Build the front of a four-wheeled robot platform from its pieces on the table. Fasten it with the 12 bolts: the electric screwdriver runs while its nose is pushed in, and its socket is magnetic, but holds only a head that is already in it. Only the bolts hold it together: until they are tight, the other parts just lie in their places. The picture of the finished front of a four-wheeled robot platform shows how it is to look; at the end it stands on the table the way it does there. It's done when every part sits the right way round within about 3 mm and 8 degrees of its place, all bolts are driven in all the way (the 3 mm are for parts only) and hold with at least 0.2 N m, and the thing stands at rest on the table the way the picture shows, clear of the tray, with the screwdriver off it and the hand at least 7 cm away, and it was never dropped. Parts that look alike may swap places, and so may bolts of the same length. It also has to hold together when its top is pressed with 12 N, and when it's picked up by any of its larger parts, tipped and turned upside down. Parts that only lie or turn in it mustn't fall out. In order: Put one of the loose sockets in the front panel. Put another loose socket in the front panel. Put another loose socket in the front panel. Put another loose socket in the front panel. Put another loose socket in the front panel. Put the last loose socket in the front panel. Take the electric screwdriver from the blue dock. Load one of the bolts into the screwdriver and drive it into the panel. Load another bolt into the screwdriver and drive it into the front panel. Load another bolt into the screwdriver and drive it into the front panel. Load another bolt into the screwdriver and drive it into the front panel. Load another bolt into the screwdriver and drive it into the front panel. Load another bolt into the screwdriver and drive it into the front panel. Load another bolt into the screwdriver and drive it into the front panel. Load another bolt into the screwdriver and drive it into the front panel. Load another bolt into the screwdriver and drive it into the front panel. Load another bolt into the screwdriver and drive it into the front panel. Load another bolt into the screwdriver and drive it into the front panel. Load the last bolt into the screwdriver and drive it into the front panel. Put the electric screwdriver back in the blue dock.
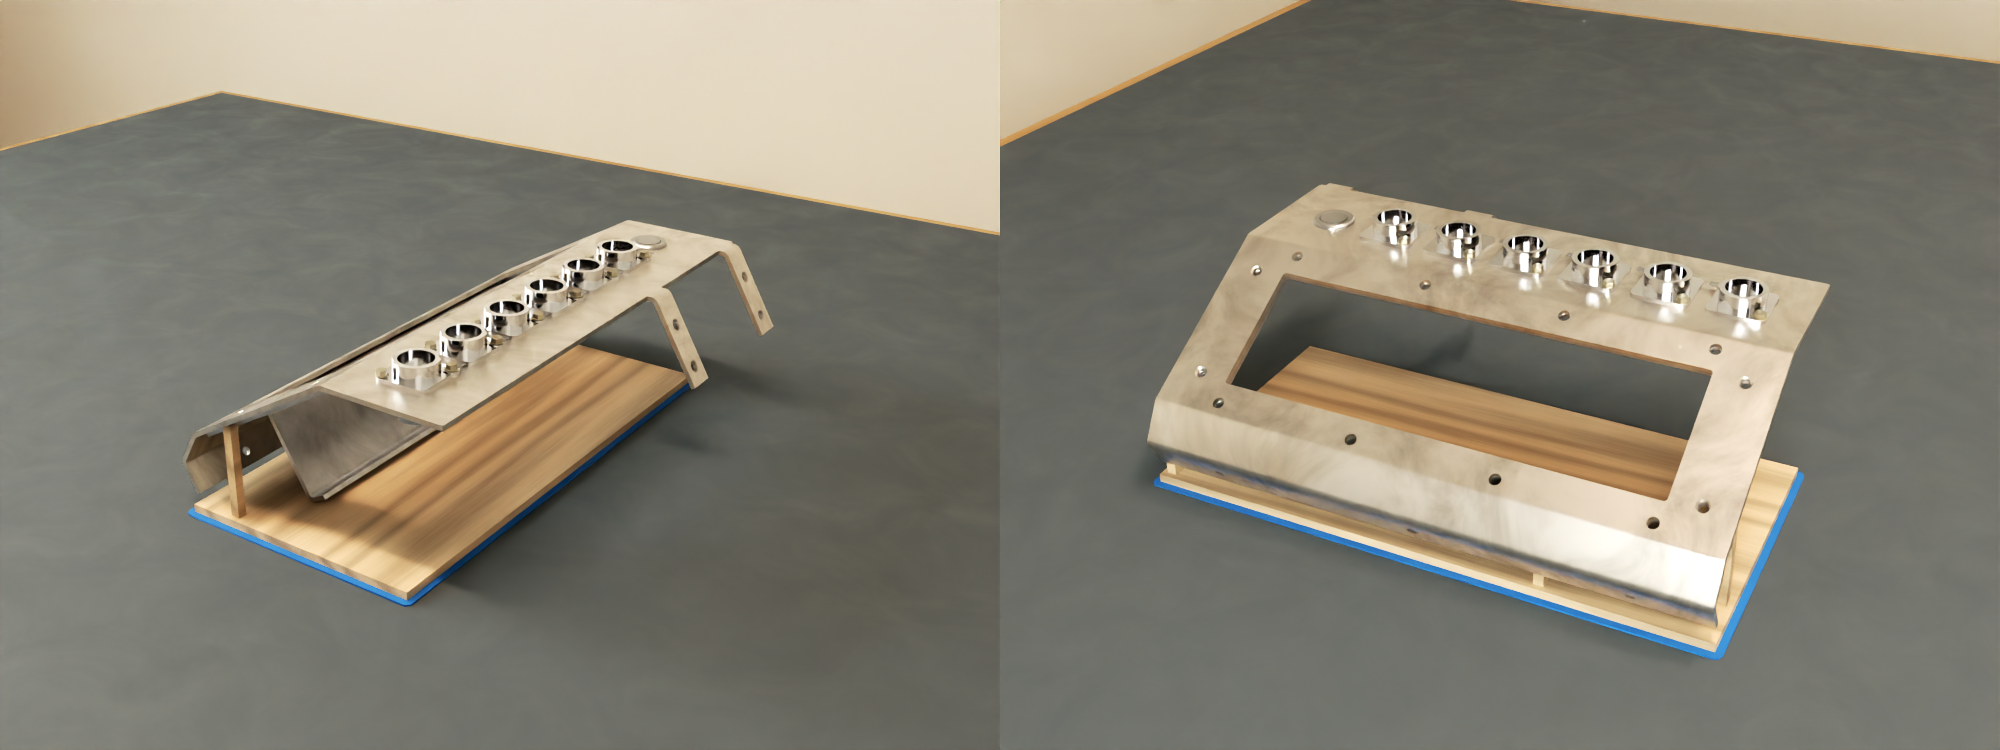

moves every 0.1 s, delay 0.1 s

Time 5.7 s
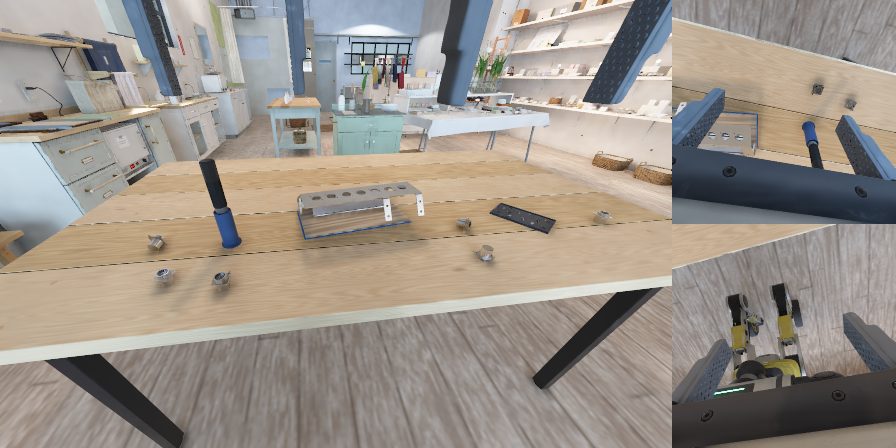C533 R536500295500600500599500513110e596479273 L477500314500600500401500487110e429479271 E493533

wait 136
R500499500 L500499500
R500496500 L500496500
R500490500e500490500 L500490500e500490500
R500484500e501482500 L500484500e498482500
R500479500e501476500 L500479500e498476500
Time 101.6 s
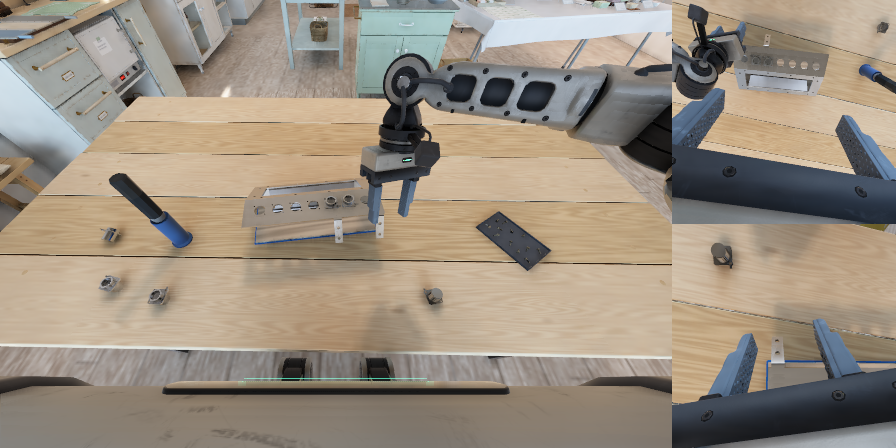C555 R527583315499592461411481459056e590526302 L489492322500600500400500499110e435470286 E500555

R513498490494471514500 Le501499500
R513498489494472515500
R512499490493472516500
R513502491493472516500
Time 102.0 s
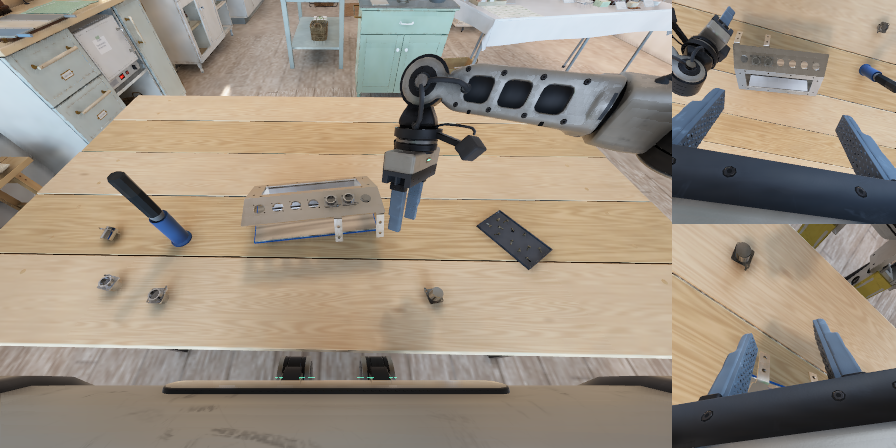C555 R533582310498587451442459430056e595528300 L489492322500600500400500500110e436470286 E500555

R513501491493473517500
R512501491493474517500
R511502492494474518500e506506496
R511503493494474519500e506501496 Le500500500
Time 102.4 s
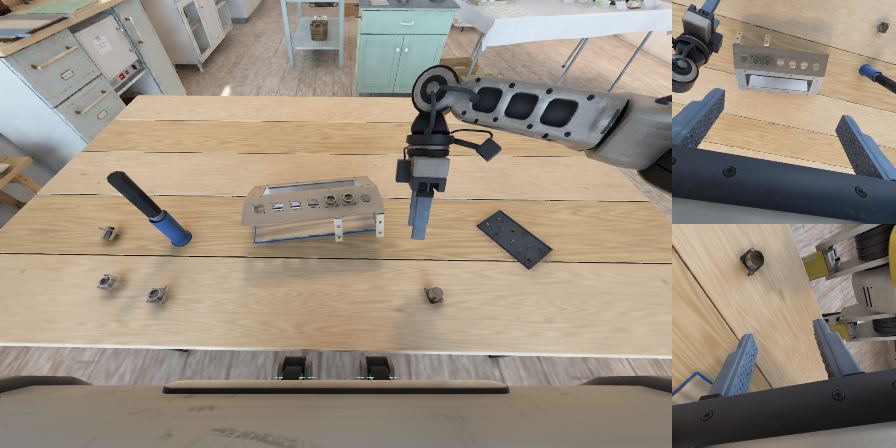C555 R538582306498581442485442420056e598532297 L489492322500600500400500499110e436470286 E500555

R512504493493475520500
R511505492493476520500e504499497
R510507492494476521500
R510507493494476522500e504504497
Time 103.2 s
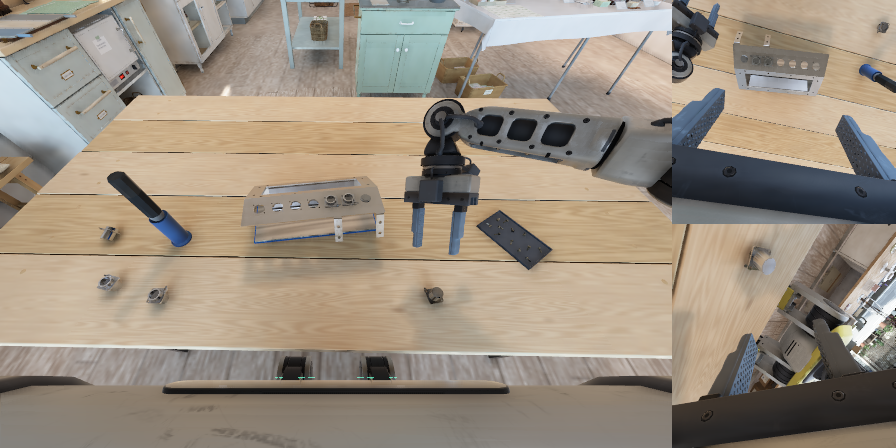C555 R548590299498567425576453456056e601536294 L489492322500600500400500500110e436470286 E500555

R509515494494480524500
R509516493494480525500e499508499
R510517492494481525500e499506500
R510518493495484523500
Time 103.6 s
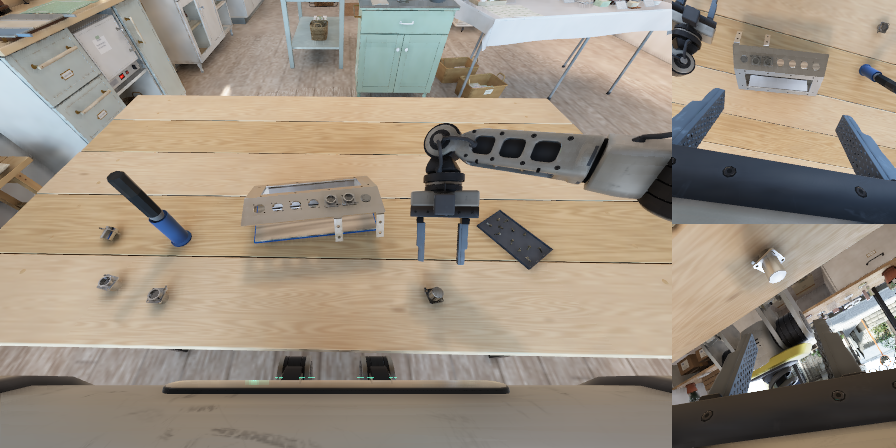C555 R551595297498559419596478481056e601538294 L489492322500600500400500499110e436470286 E500555

R508519495496488518500
R506520496498492511500
R502520498499496505500
R500516499
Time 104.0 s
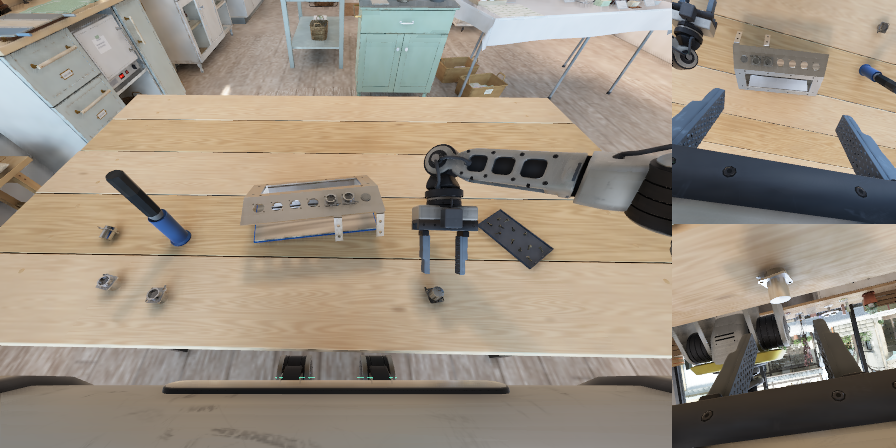C555 R554604295498554416600500498056e600543293 L489491322500600500400500500110e436470286 E500555

R500509500
hold
hold
hold
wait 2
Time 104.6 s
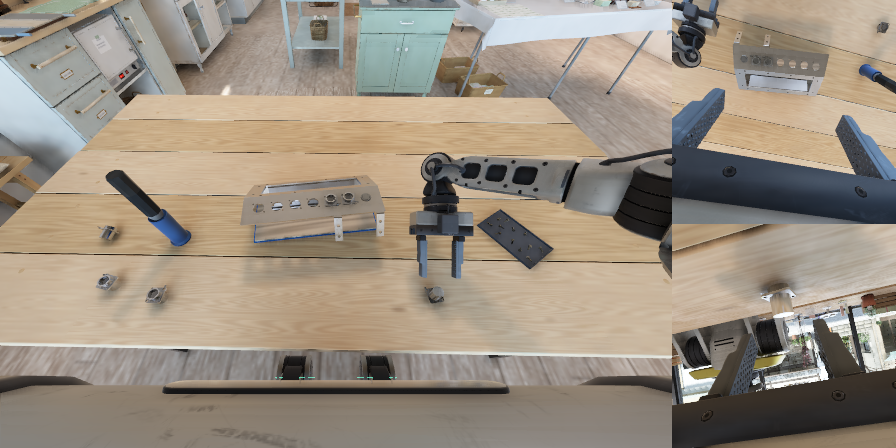C555 R554606295498554416600500498056e599545293 L489491322500600500400500499110e436470286 E500555

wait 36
R500500500500500500482
R500506499
R501514498
R501516497
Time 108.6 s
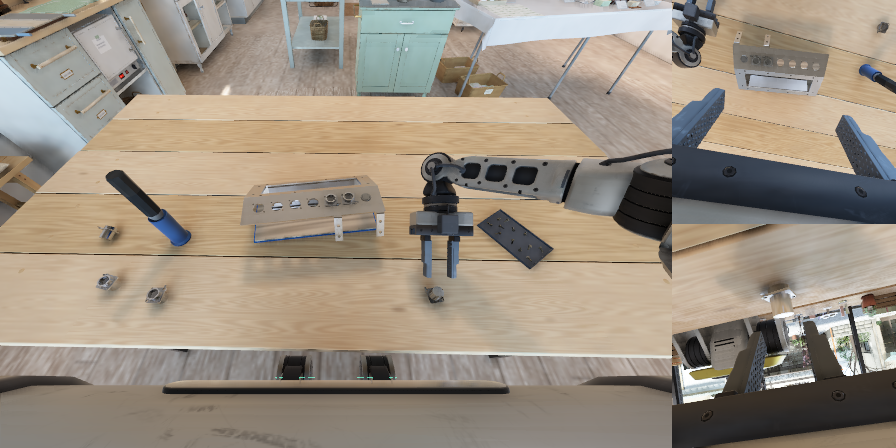C555 R554607295498554416600500497038e599545293 L489491322500600500400500499110e436470286 E500555

R501512495
R500509493
R500507492
R500507492
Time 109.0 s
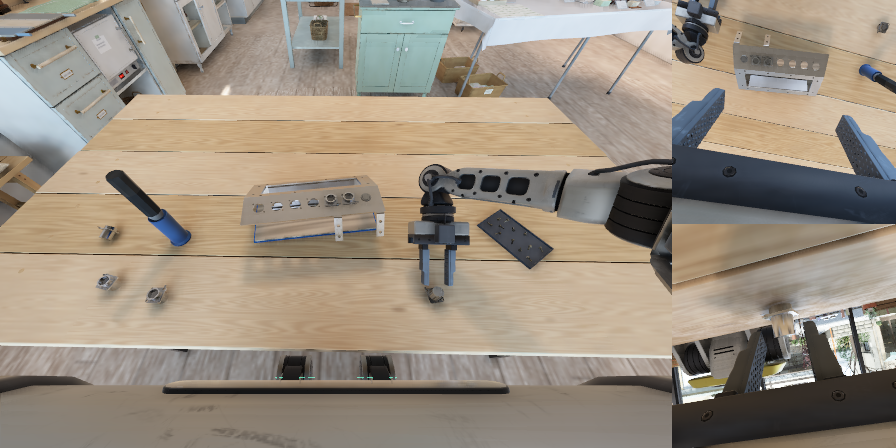C555 R555613292498554416600500498038e599548292 L489491322500600500400500499110e436470286 E500555

R500507492
R500505493
hold
hold
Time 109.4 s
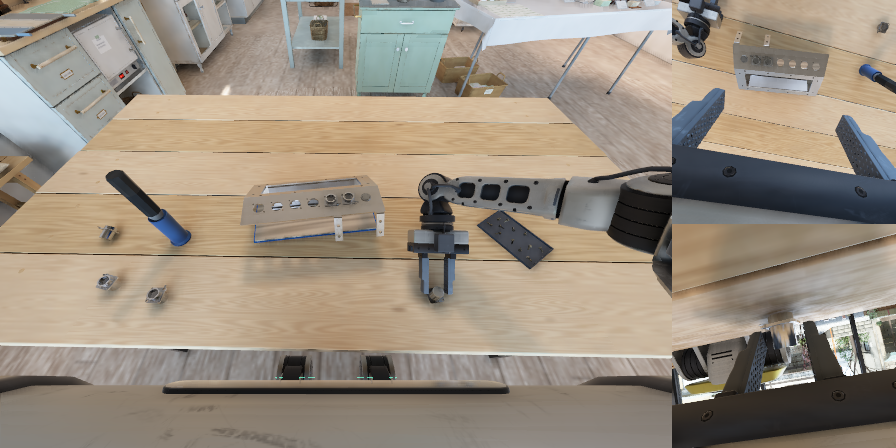C555 R555615289498554416600500498038e599549291 L489491322500600500400500499110e436470286 E500555

hold
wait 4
R500500500500500500462
hold
hold
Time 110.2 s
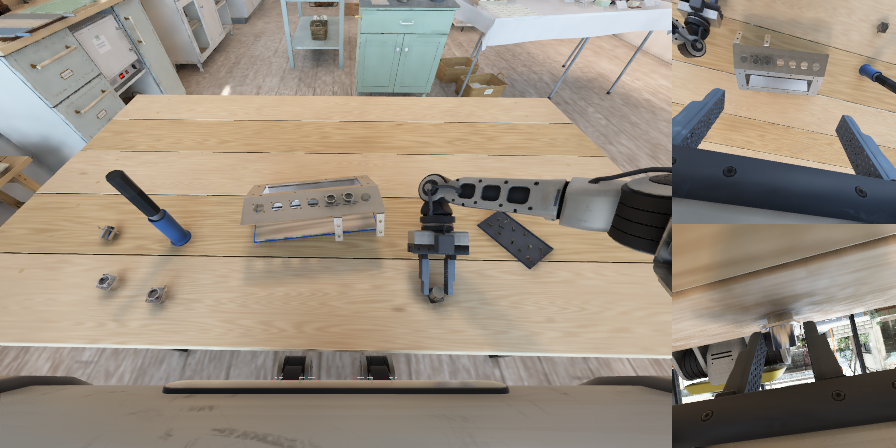C555 R555615289498554416600500498033e600549291 L489491322500600500400500499110e436470286 E500555

hold
R500498500
R500491500
R500483500e505488500
R500481500
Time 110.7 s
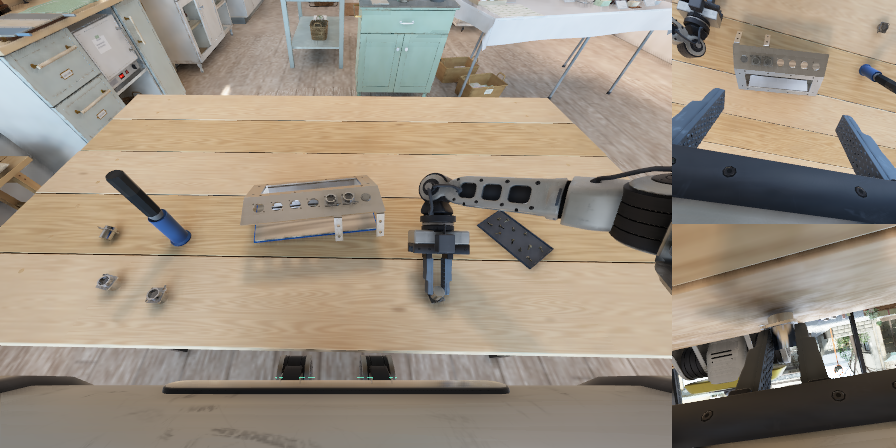C555 R555614289498554416600500498022e600548291 L489491322500600500400500499110e436470286 E500555

R500484500
R500491500
hold
hold
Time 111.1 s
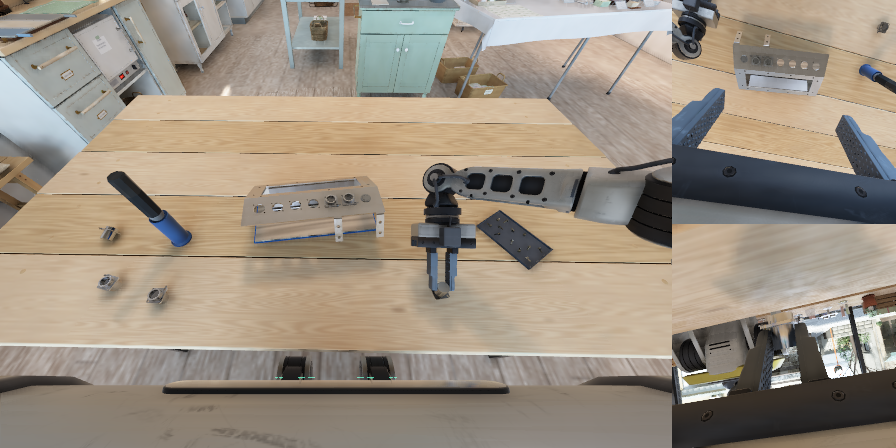C555 R555608289498554416600500498022e602545291 L489492322500600500400500499110e436470286 E500555

hold
hold
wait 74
R502500503502500497500
R504501506505501494500
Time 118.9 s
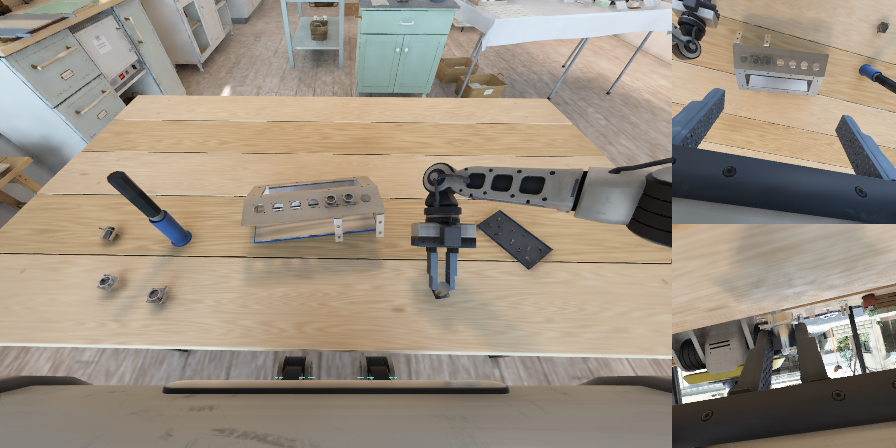C555 R555608289498555416600499498022e602545291 L489492322500600500400500499110e436470286 E500555

R506501510509501490500
R509501513512502486500
R511502516515503482500
R512503517518504480500
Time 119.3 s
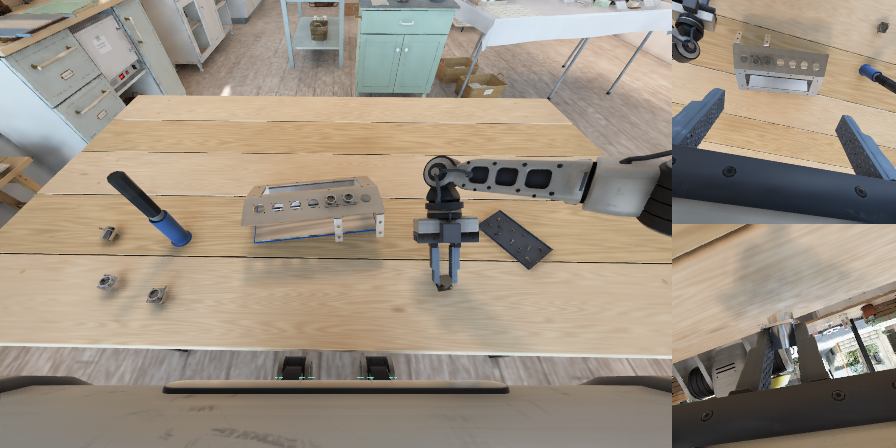C555 R558609294507566425598483494022e603542292 L489492322500600500400500499110e436470286 E500555

R511502518521505480500
R511502518523506480500
R510502517523507482500
R510502517523508483500
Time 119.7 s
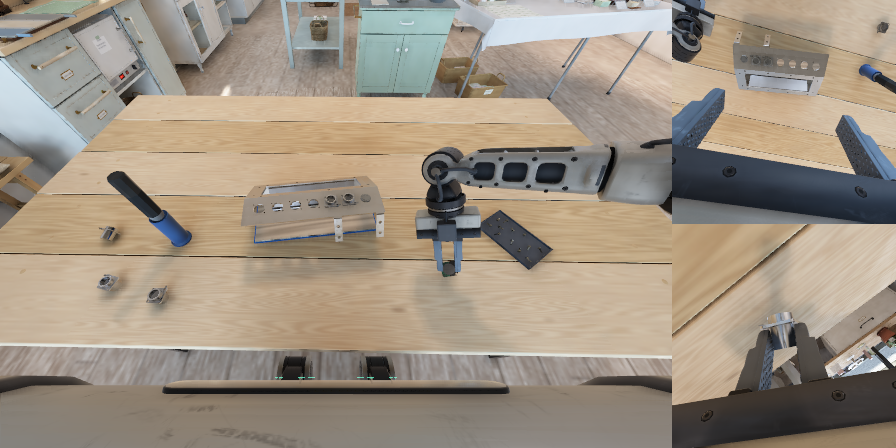C555 R563610302526583451587458474022e604535292 L489492322500600500400500499110e436470286 E500555

R510501517524508485500
R510500517525508486500
R509500517526509487500
R509500518527509489500e501493500
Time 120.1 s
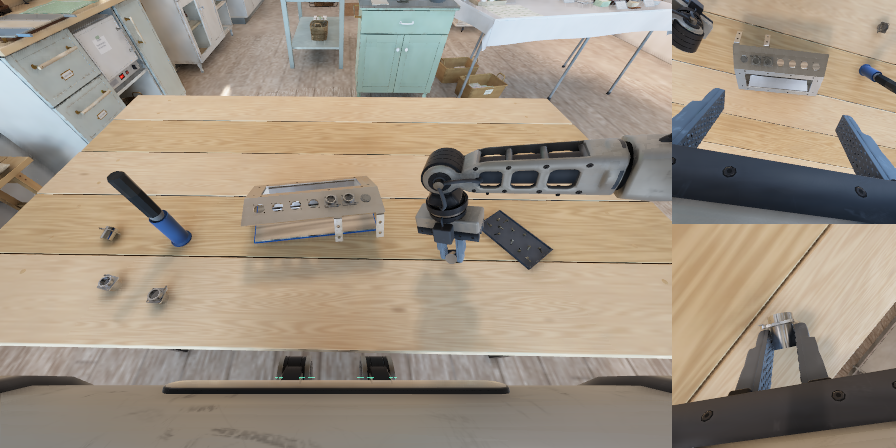C555 R567611309538589475574455450022e605533292 L489492322500600500400500499110e436470286 E500555

R509500519528508491500
R508499518528508492500
R508499518528509494500
R509499519529508496500
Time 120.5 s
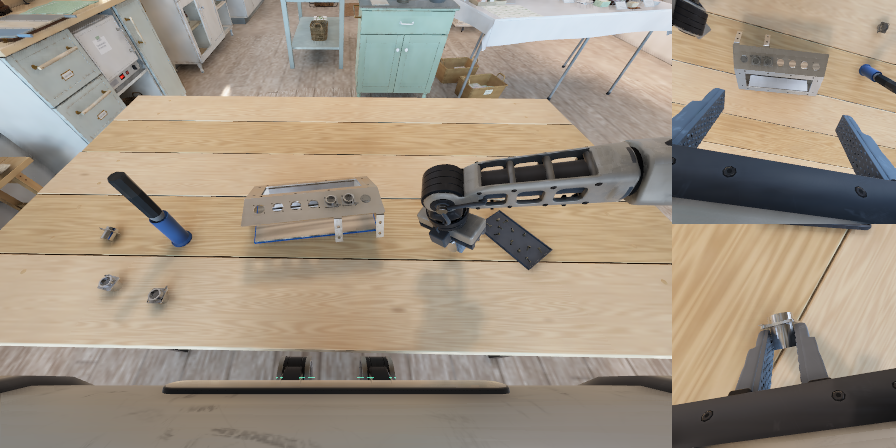C555 R570611317549587507561472426022e605531292 L489492322500600500400500499110e436470286 E500555

R510498520529508497500
R510498520528507498500
R509501518524505500500
R507506514519503501500
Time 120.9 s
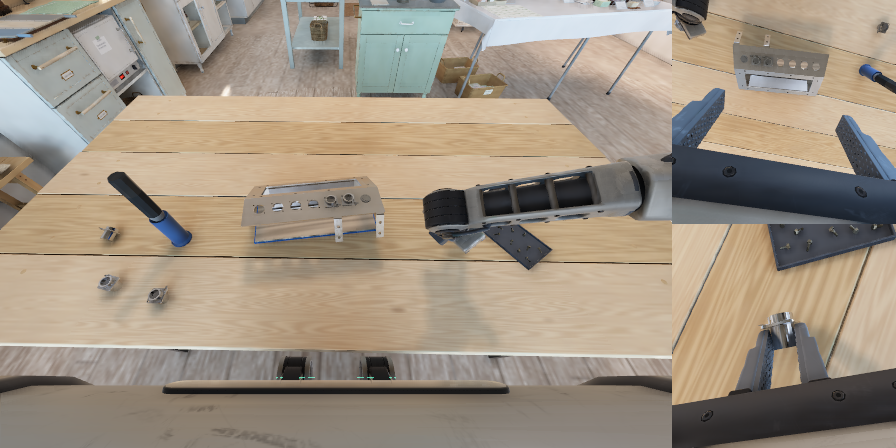C555 R575610325554576536552504414022e607534290 L489492322500600500400500499110e436470286 E500555

R504511508511502500500
R502515503
R500513501
R500508500
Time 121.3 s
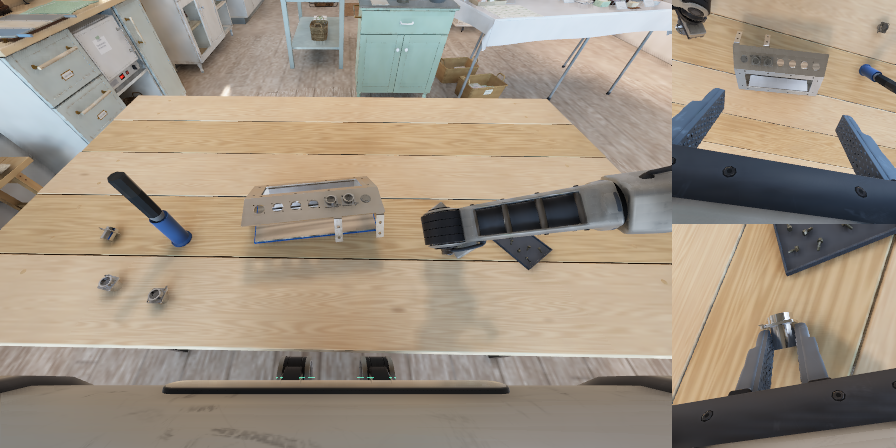C555 R576616328555571544550515414022e606538290 L489492322500600500400500499110e436470286 E500555

R500505500
R500504501
R500503501
hold
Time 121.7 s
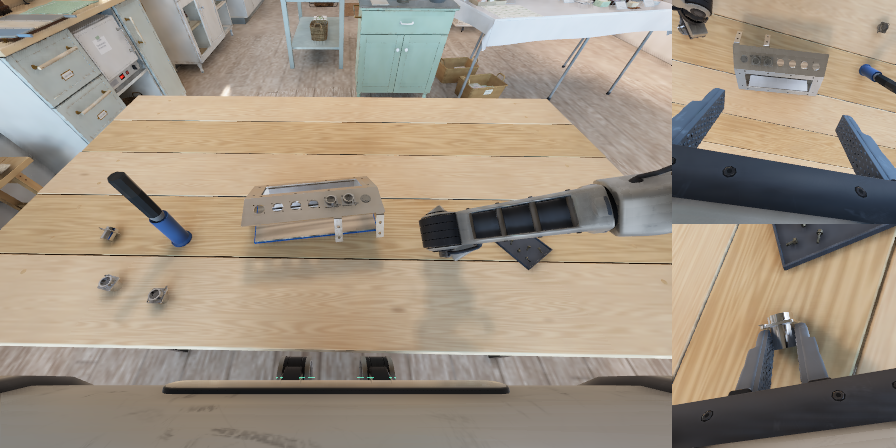C555 R576618329554571544549515414022e605539290 L489492322500600500400500499110e436470286 E500555

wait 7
R500500500
R500500499500500500515
R500500499500500500514
R500500500
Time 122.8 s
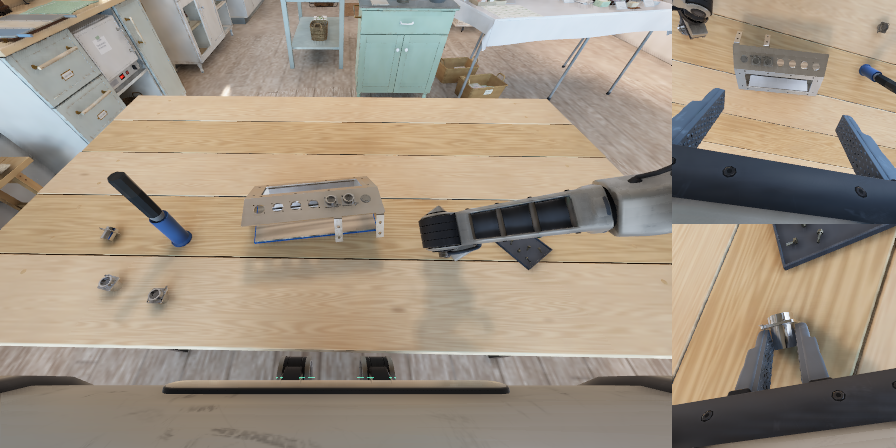C555 R576618329555571544550515415036e605539290 L489492322500600500400500499110e436470286 E500555

hold
hold
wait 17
R498494498
R495485495500500501520
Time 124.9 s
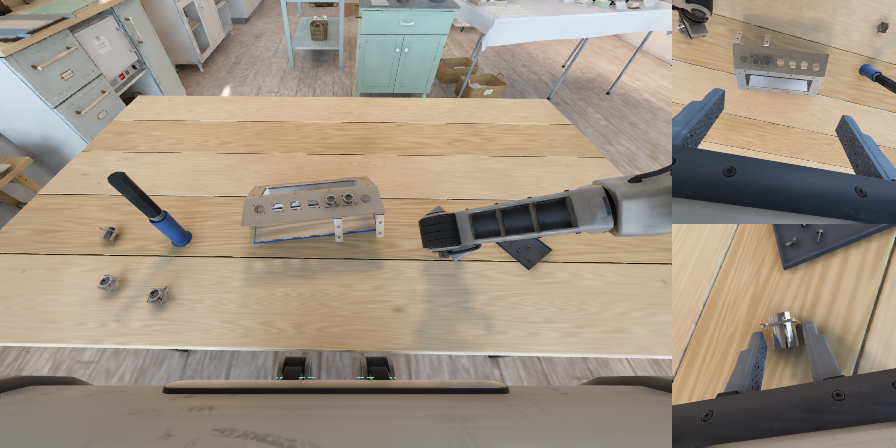C555 R576618329555571544550515415036e605539290 L489492322500600500400500499110e436470286 E500555

R495483495502504505500
R498486498504511512500
R501492500505517518500
R503496501506520521500
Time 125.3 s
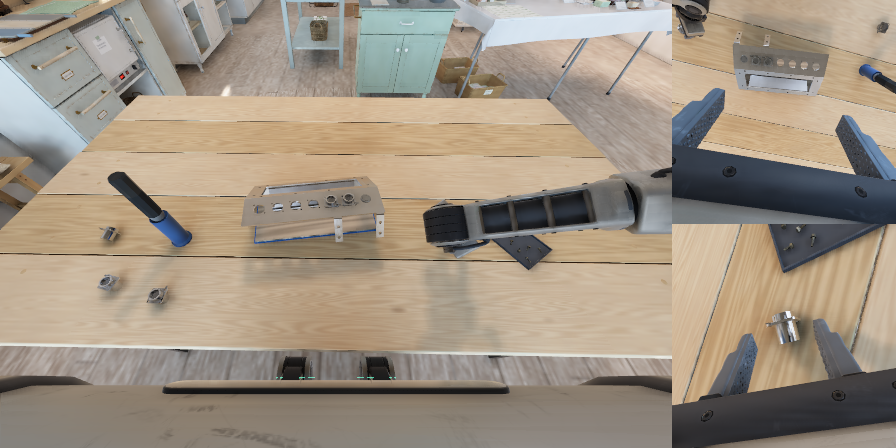C555 R575612327551574543542522412056e608537288 L489492322500600500400500499110e436470286 E500555

R503498501506522522500
R503498502505524521500
R504498503504524520500
R504499503503524520500
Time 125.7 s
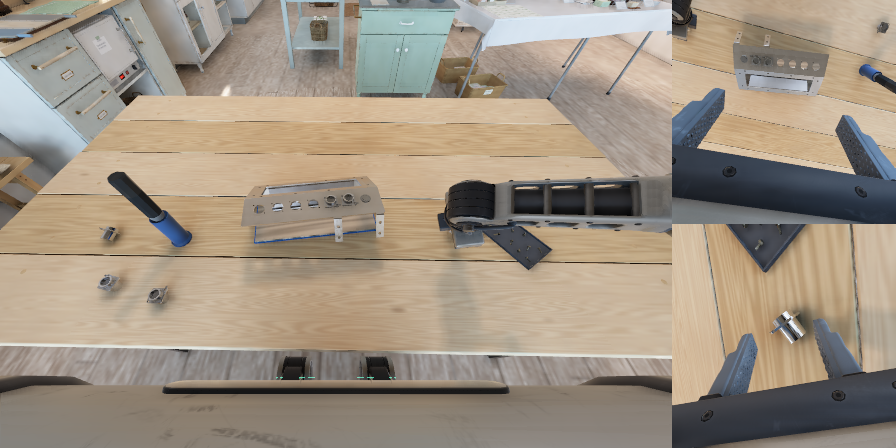C555 R576610328539585535502537407056e615536281 L489492322500600500400500499110e436470286 E500555

R503499502501525520500
R502499502500526519500e508495490
R503498502499526518500
R503498502498526517500
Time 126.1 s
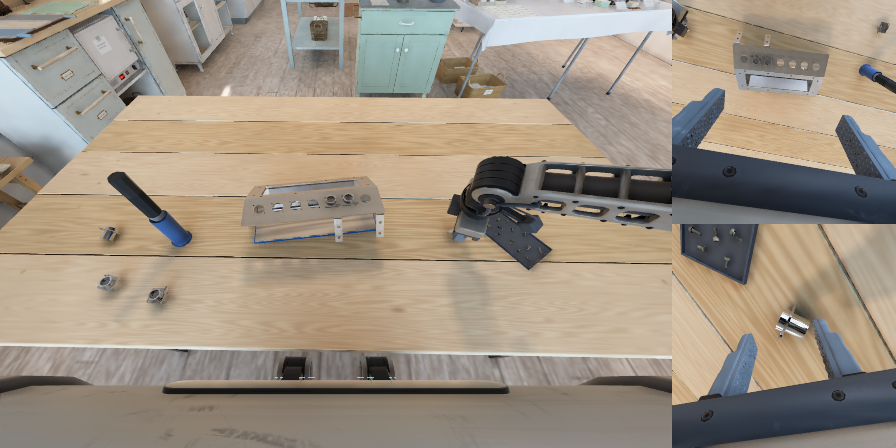C555 R577609329522595524452531418056e620534274 L489492322500600500400500499110e436470286 E500555

R503498502497527516500
R503498502496528515500
R503498502495528514500
R503498502494527514500
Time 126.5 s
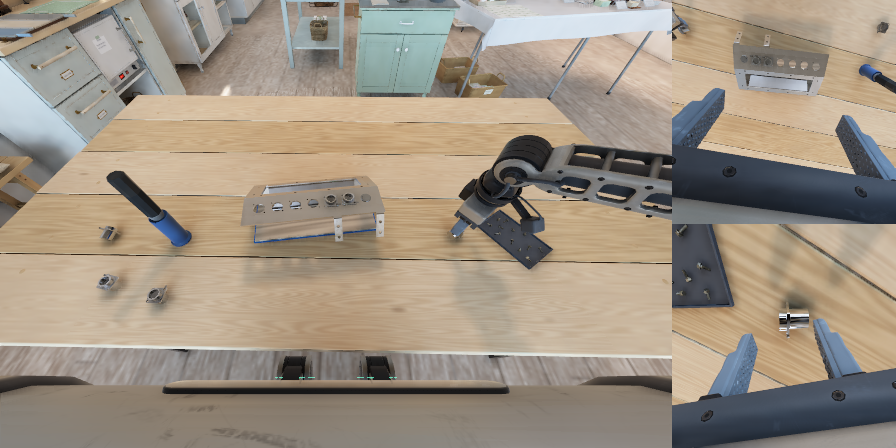C555 R579608330506599513418512444056e622533271 L489492322500600500400500500110e436470286 E500555

R502497501492527513500
R502497501491528512500
R502497501490528511500
R503497501489528511500
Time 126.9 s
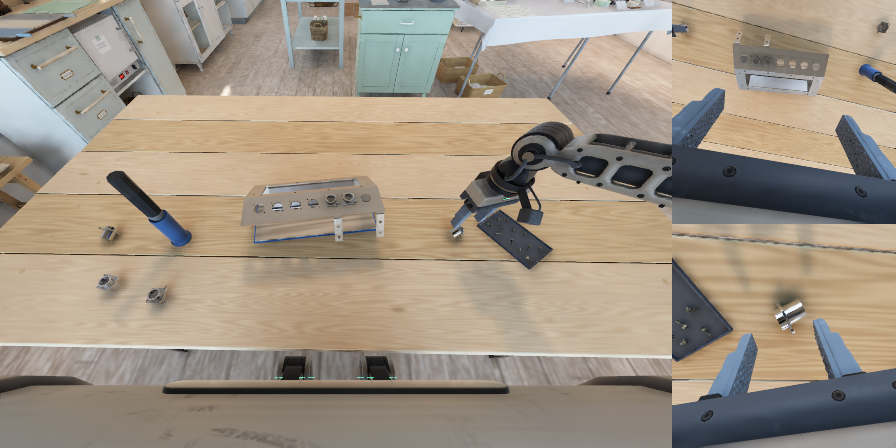C555 R580607330490599502402490482056e623534270 L489492322500600500400500500110e436470286 E500555

R503497502488527510500
R503497502487527509500e497499505
R503496503486526508500
R504495503484526507500
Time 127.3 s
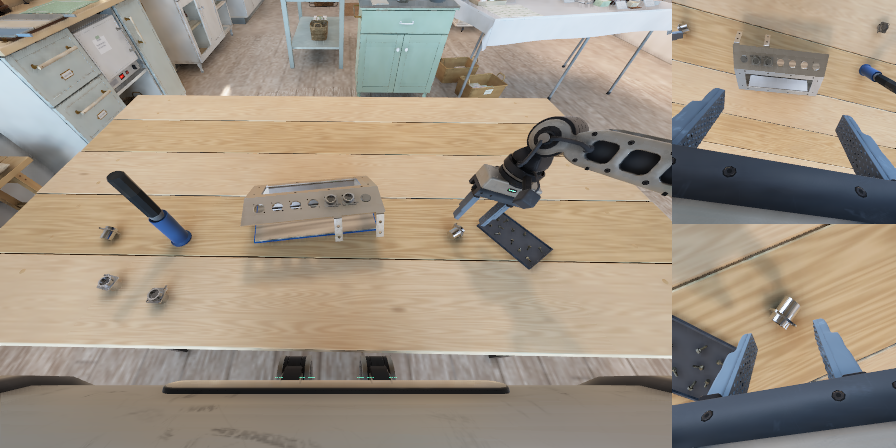C555 R581606331476597492405478520056e622535271 L489492322500600500400500500110e436470286 E500555

R504496502483526507500
R504496502482526506500
R504496502481525505500
R503496503480524504500
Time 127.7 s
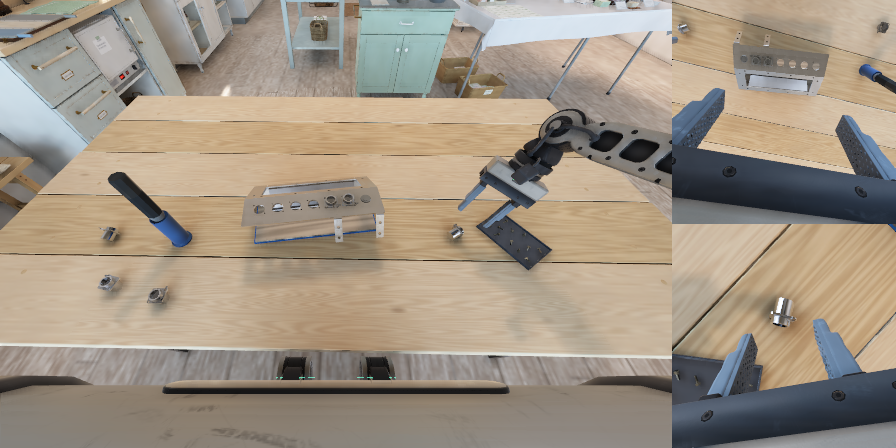C555 R583605332461590481423479560056e620536274 L489492322500600500400500499110e435470286 E500555

R503498502481521503500
R504501502483518502500
R504507502489512501500
R503514502495505501500
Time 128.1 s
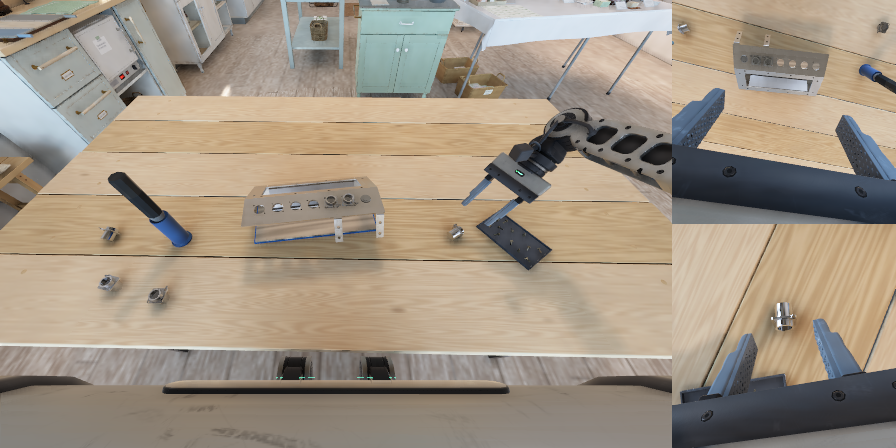C555 R584604333449581472447497585056e616539279 L489492322500600500400500499110e436470286 E500555

R502514501499501500500
R501507500
hold
hold
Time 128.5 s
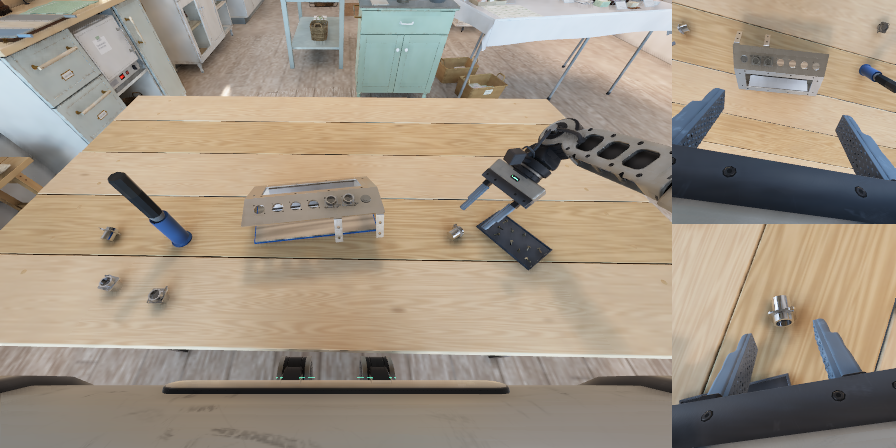C555 R585608333447579471452500587056e613541281 L489492322500600500400500499110e436470286 E500555

hold
hold
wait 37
R499503500499500501482
R498509499498501504500
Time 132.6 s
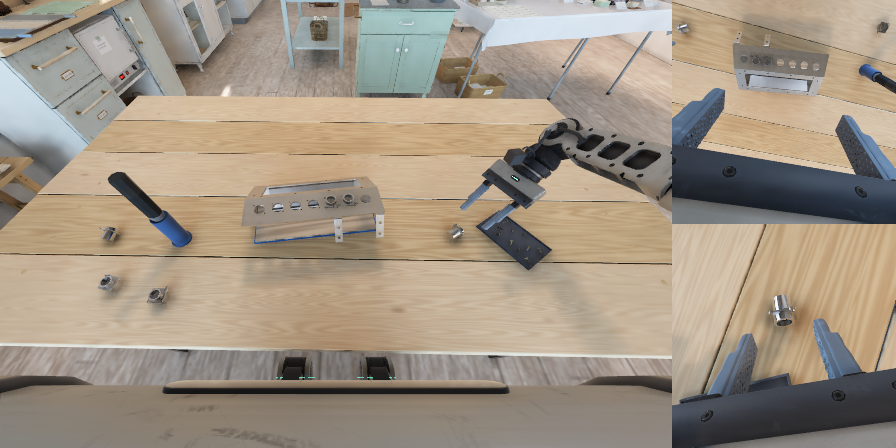C555 R585608333447580471451500587056e613541281 L489492322500600500400500499110e436470286 E500555

R496514497497501507500
R496517497496501508500
R495516497496500507500
R494513497498500504500
